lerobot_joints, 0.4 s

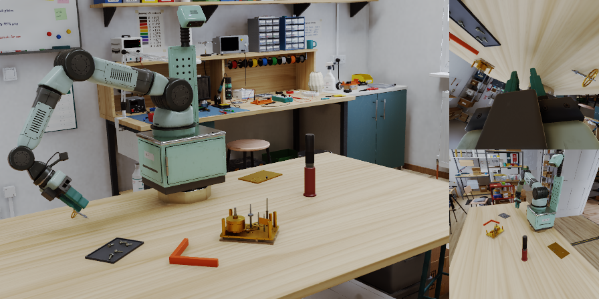R joints 85 64 5 84 16 73 -24, 131 -427 92, 25 65 -71, -86 -19 -48, 26. Camera 1736 -913 624, -82 52 -23, 54 84 -4
{"j1.pos": 85.5, "j2.pos": 64.2, "j3.pos": 5.0, "j4.pos": 84.1, "j5.pos": 16.5, "j6.pos": 72.7, "j7.pos": -24.2, "grip.pos": 28}

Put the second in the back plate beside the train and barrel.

{"j1.pos": 94.6, "j2.pos": 71.5, "j3.pos": -2.6, "j4.pos": 74.9, "j5.pos": 23.9, "j6.pos": 84.7, "j7.pos": -8.4, "grip.pos": 28}
